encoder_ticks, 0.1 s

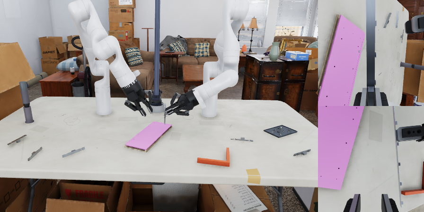R joints 3 41 -28 81 -13 58 160, 522 -16 195, -14 47 -87, 9 88 46, 26. L joints -8 39 -6 120 -73 59 64, 433 90 162, -1 -86 -51, 2 -51 86, 7. Camera 1581 91 585, -94 -4 -33, -5 100 0
2077,2515,1731,2970,1895,2705,3868,26,1952,2493,1976,3417,1223,2721,2779,7

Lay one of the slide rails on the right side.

2051,2512,1764,2963,1910,2744,3847,26,1982,2476,1986,3412,1225,2702,2683,0
